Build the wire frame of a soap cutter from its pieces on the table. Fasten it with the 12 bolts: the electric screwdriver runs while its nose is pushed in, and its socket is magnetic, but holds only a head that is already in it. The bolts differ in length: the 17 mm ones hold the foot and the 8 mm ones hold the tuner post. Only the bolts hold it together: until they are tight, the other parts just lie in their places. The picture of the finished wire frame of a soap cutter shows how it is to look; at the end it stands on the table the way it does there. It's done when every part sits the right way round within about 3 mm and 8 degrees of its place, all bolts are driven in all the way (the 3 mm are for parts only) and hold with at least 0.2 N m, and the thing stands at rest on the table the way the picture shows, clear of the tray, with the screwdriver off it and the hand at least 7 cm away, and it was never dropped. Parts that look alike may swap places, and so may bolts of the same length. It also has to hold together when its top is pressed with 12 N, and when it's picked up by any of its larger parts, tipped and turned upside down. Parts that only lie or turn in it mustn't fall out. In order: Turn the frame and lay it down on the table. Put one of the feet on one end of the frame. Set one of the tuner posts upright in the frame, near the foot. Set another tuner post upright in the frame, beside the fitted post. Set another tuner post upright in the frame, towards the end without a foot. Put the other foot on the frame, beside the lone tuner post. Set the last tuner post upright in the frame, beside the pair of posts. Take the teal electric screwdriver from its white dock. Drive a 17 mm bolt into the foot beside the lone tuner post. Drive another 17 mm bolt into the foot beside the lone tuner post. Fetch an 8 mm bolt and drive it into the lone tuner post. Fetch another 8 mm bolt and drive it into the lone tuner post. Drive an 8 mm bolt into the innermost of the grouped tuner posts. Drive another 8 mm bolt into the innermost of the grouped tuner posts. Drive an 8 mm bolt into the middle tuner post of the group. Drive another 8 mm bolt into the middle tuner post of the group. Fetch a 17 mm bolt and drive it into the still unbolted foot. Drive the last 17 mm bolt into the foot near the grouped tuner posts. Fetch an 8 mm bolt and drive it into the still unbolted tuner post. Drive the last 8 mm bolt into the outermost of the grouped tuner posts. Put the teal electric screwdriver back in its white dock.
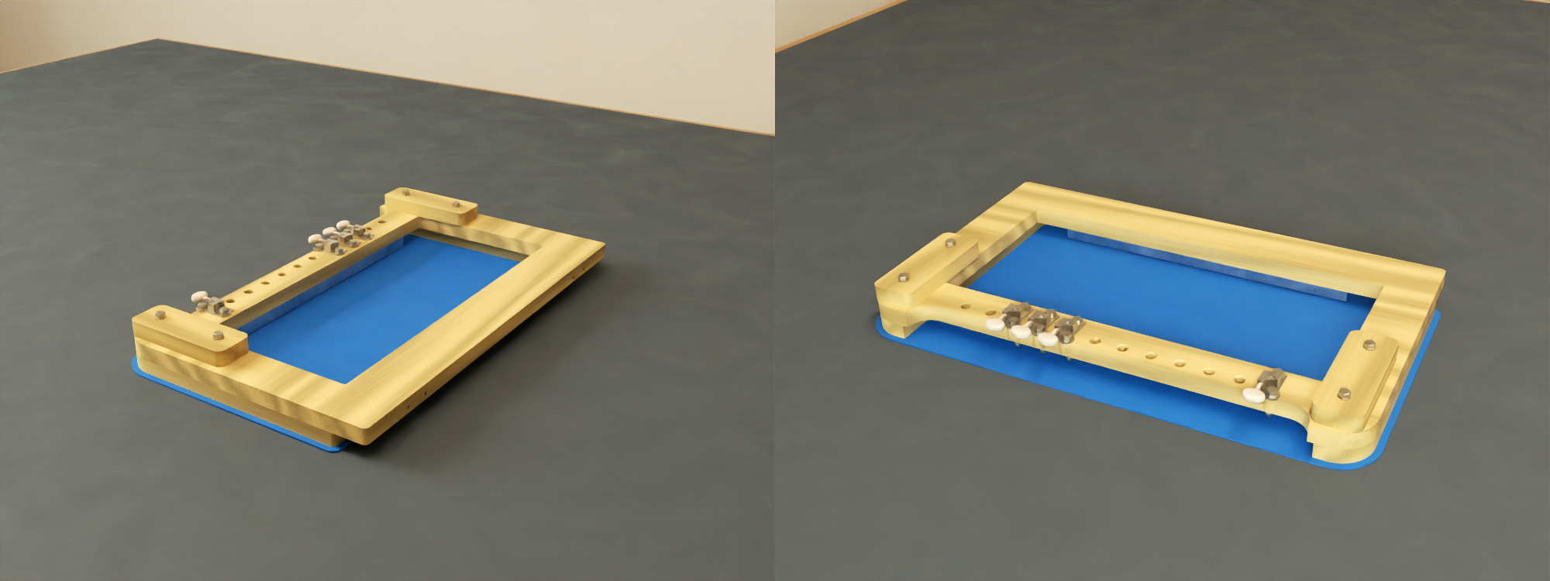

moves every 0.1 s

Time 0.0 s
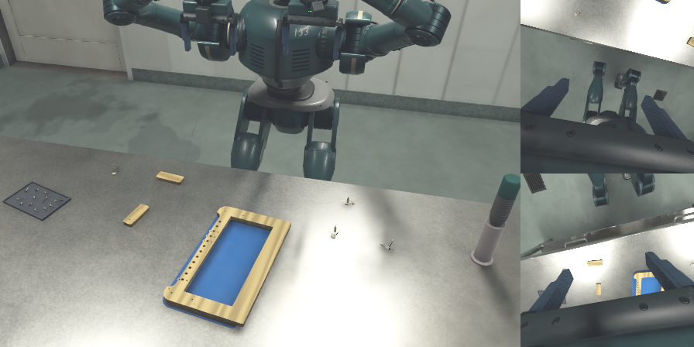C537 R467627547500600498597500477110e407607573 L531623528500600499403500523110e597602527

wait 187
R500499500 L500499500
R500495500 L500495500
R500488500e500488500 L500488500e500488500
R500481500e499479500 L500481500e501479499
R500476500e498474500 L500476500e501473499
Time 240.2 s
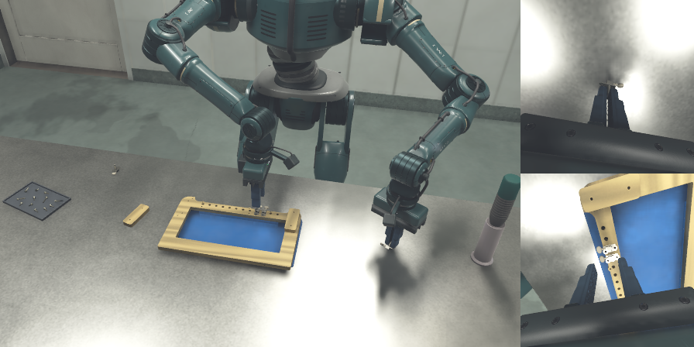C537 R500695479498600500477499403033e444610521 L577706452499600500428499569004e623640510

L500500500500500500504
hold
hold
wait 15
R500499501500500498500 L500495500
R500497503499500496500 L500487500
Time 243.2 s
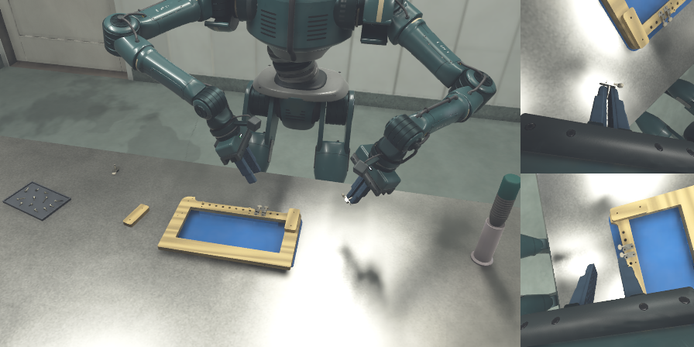C537 R497683490548587489477500403033e414613540 L551685469461591515463469588005e627638513

R498487511496500484500 L464494524500513520500
R498487511496500484500 L464493524499512520500
R498486511496500485500 L464493524499511520500
R497486511496500484500 L464492525498511521500
R497486511497499484500 L465492524497511521500e495515507
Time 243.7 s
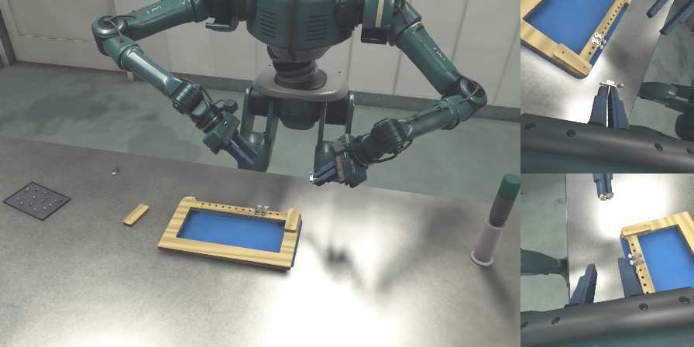C537 R496675496571569483476500403033e404620556 L531681482434571525497464593005e625647516

R497486512497499484500 L464492524496510521500
R498486511496500485500 L466492523496509521500
R500488510496500485500 L467492523496508521500
R506492507497500487500 L471493520496506519500
R513496504497500489500 L476495517496504516500
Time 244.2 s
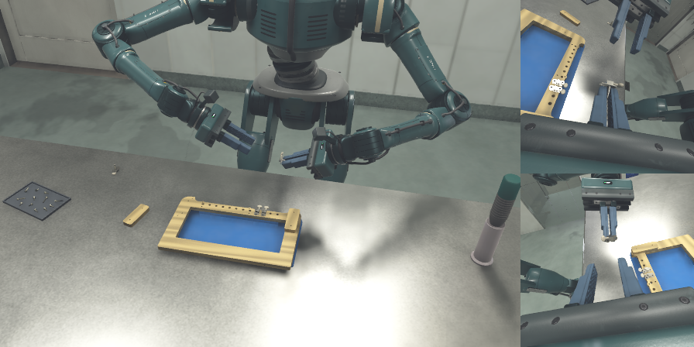C537 R495668502587546479477500403033e400628568 L513676494417544533524476594005e619657521

R516500501498500493500 L483496512497503511500
R514503499500500497500 L489497507498502507500
R508503498500500499500 L495499503
hold
R501500500
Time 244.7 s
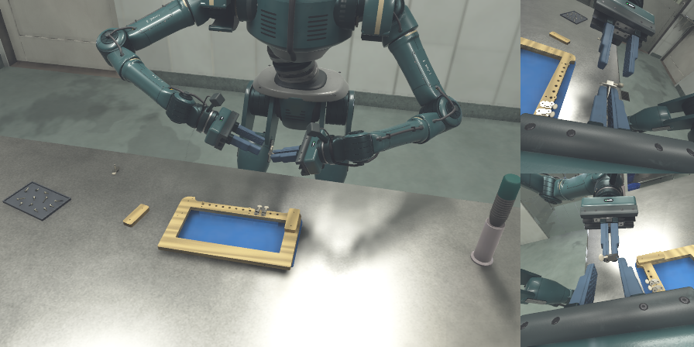C537 R501669502589539479477500403033e402633566 L507675498413535534530482594005e616661523

hold
R500500500
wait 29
R501500500
R503501499502501499500
R507502499504501499500
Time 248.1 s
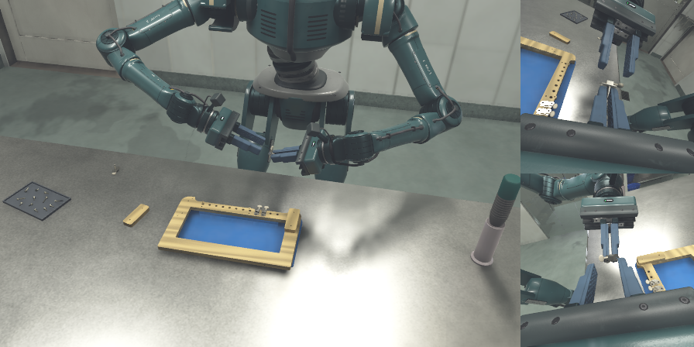C537 R501669502589539479477500403033e402633566 L508675498413535534530482594005e616661523

R509503498505501499500
R510503498505502499500
R509503498505502499500
R507502499504501499500
R504502499
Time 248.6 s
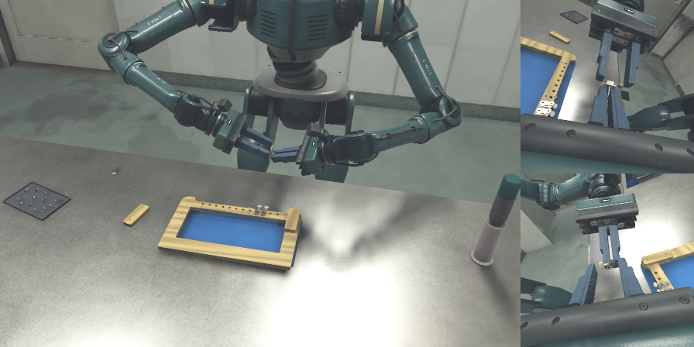C537 R506670500590539480474510404033e404633562 L508675498413535534530482594005e616661523

R502501499501500500500
hold
R501500500
R502501500
hold
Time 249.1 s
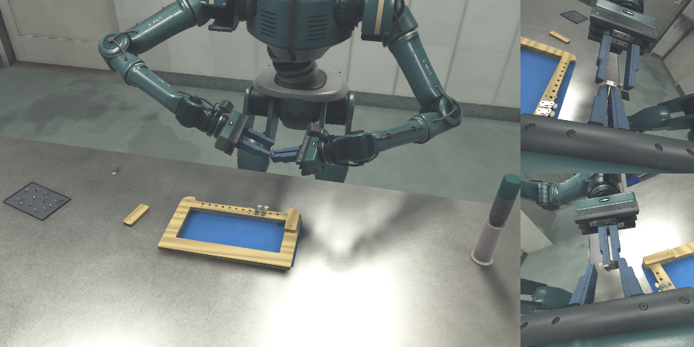C537 R507671500590540480474511404033e404634561 L508675498413535534530482594005e616661523

R501501500
R501500500
R502500500
R502500500500500500493
hold
R501501500500500500493
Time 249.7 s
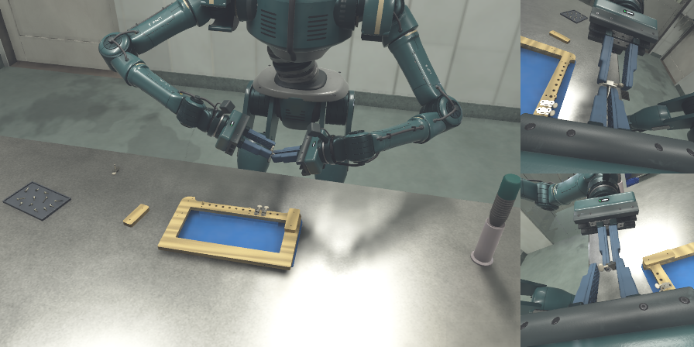C537 R508671500590540480474511404026e405633561 L508675498413536534530482594005e616661523

hold
R501500500500500500493
hold
hold
R501501500
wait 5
Re508531514
hold
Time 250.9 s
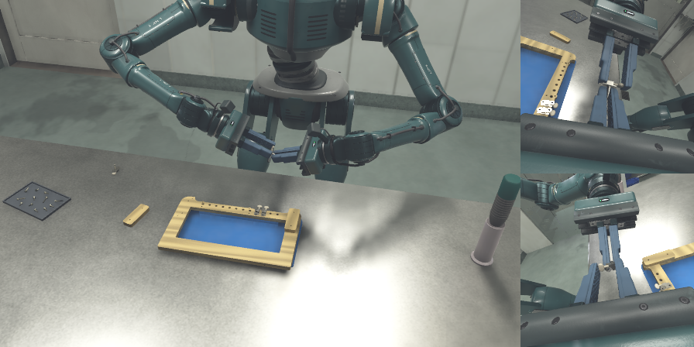C537 R508671500590540480474510404024e406638563 L508675497413536534530482594005e616661523

hold
hold
hold
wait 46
L499499500500500501515
L499499500500500501512
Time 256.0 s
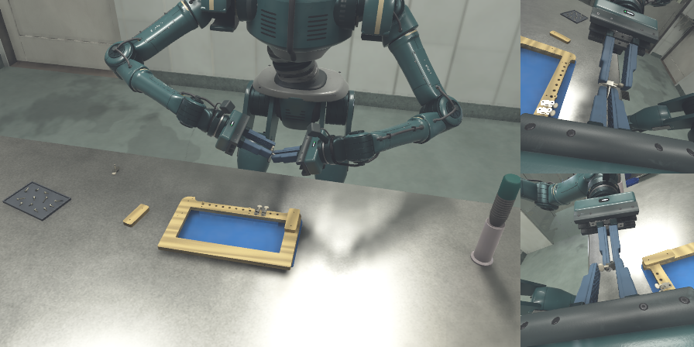C537 R508671500590540480474511404024e406641564 L508675497413535534530482594008e616661523

L499500500500500500500
hold
R501500500
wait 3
R500500500 L501499500
R495498501 L505497498
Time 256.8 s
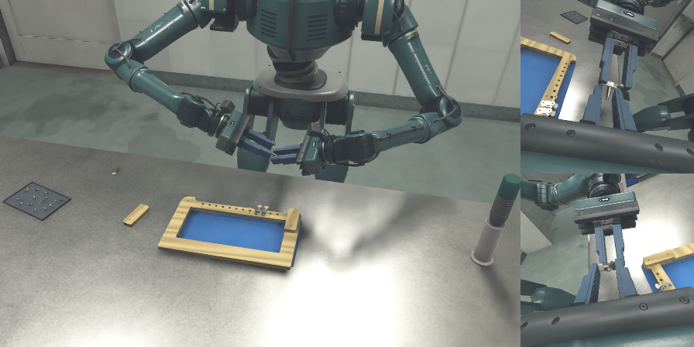C537 R508671500590540480474511404024e406641564 L508675497413535534530482594017e616661523

R489496502500500501500 L513495495
R482497501501500504500 L525492491
R479500499502499509500 L536491488
R479505496502499514500 L543495489
R480508493503499517500 L547501491e527485512
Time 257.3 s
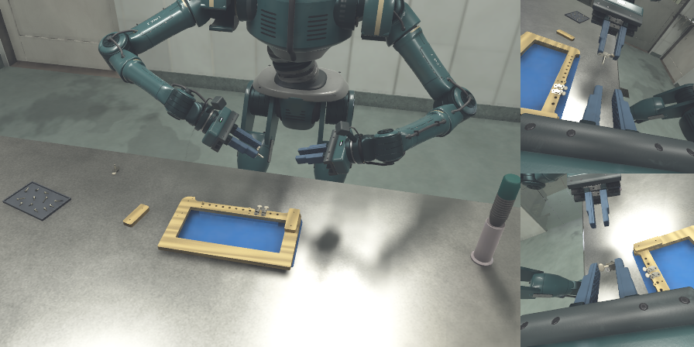C537 R498671499582554482473509404024e403635566 L525672492413535534529483594017e625656526

R480510492503499518500 L548503492
R481510492503499518500 L547503492
R480509493503499518500 L547504492
R480508493503499518500 L548504492
R480509492503499518500 L548504493
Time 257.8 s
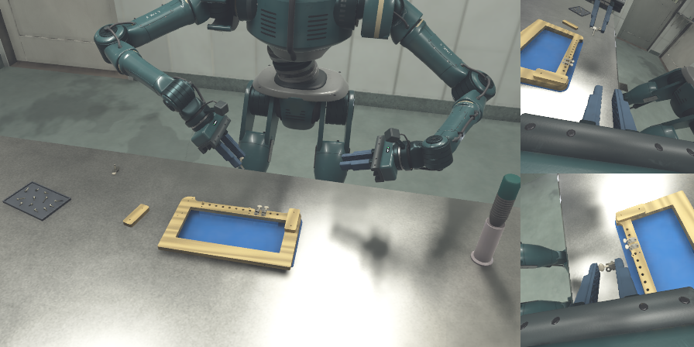C537 R487677495560579487473505404024e403627559 L552673488413535534529483594017e638648534

R480509492503499518500 L547504493e516484508
R479509493503499519500 L545504493
R479509493504499518500 L540503494
R479508493504499518500 L529503496
R479507493504499518500e509487482 L518502497
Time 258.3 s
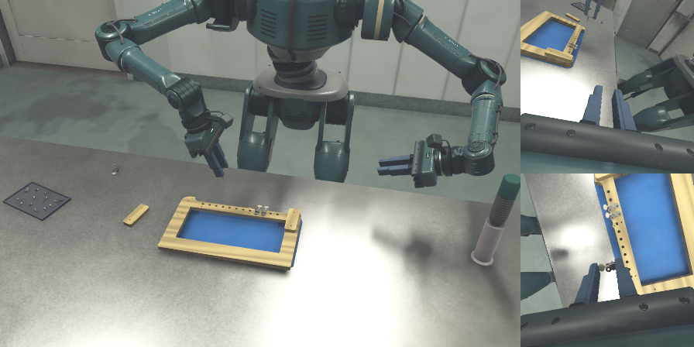C537 R478681491534594492473502404024e407621550 L571675486413535534529483594017e644642537

R478507492503498518500 L508501498
R478508493503498518500
R480513494504499517500
R483519494503499515500
R489524496502499510500
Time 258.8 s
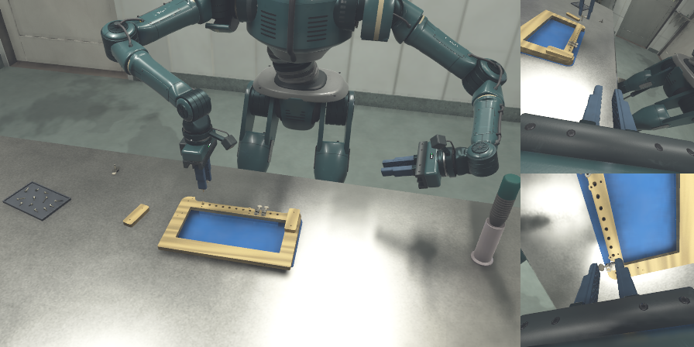C537 R466689487501600499476499403024e413618542 L573675485413535534530483594017e644642537

R495525498501499505500
R498518500
R500509500
R500505500
R500504500
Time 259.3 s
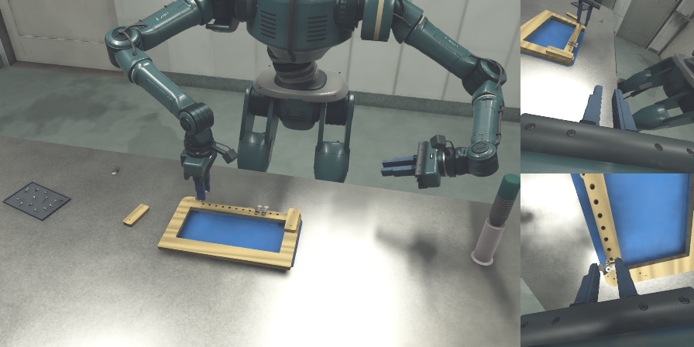C537 R465696487498600500476499403024e415621540 L573675485413535534530483594017e644642537

hold
hold
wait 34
R500501500500501500500
R501503499
R501504499
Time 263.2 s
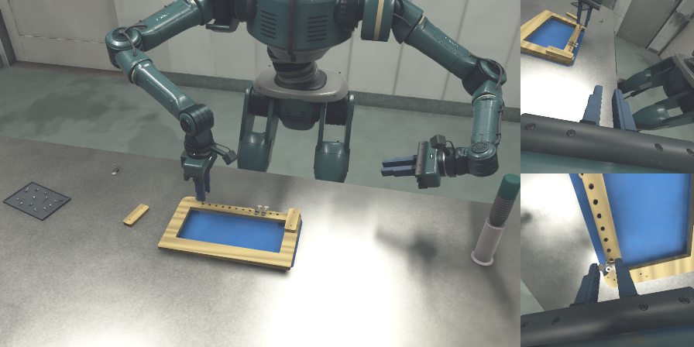C537 R465697487499600500475499403024e416622540 L573675485413535534530483594017e644642537

R500503500
R500503500
R500503500
R500504500
R500504500
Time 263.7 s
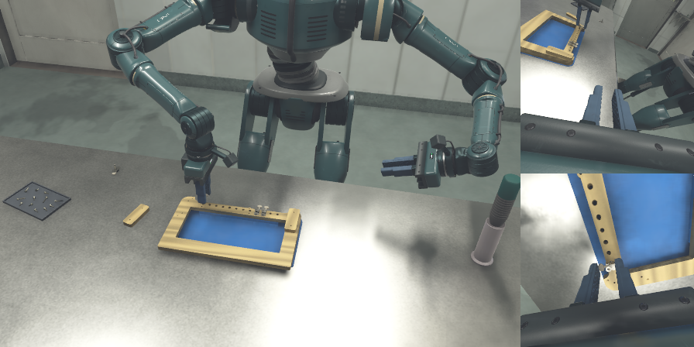C537 R466699487499600500476499403024e416623540 L573675485413535534530483594017e644642537

R500504500
R500503500
R499503500
R499503500
R499504500
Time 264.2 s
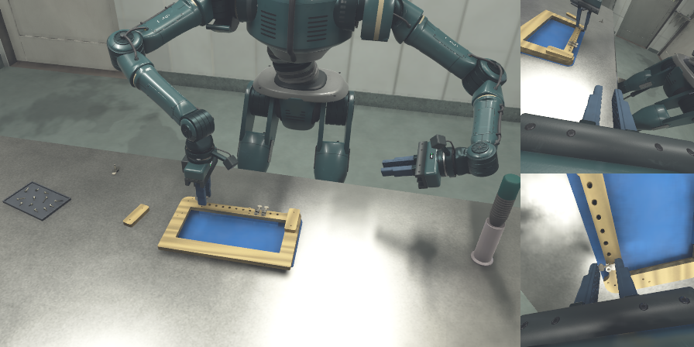C537 R466700487499600500476499403024e416624540 L573675485413535534530483594017e644642537

R499504500
R500504500 L500500500
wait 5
R499502500
R499503500
hold
hold
R500503500
hold
hold
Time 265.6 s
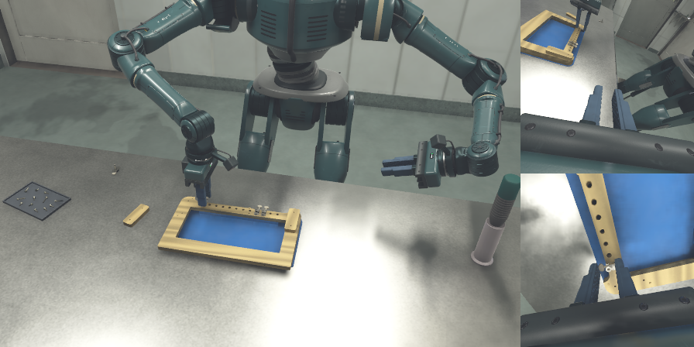C537 R466701487499600500475499403024e416624540 L573675485413535534530483594017e644642537

hold
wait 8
Re501525509
hold
hold
hold
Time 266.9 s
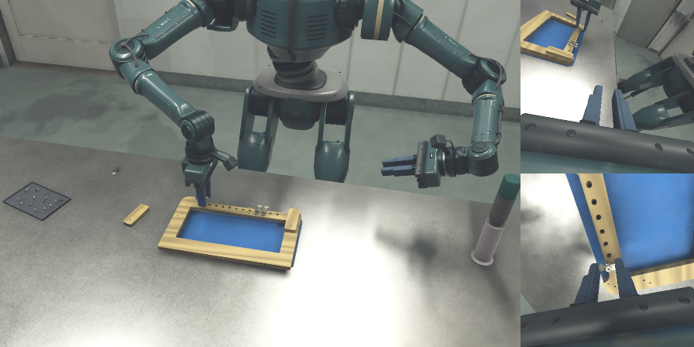C537 R465701487499600500476499403024e417630542 L573675485413535534530483594017e644642537

hold
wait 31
R500502500
R500503500500501500500
hold
R500504500
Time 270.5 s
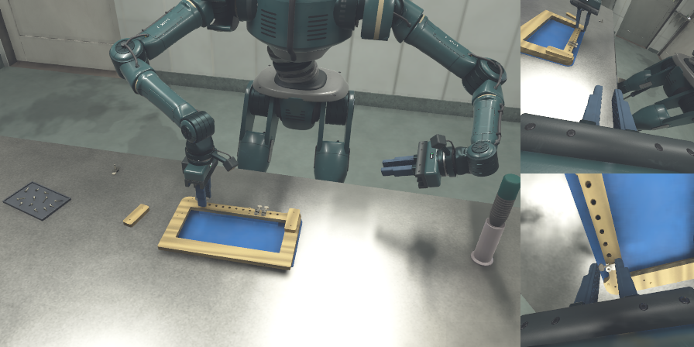C537 R465701487499600500475499403024e417630542 L573675485413535534530483594017e644642537

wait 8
Re501506502
hold
hold
hold
hold
hold
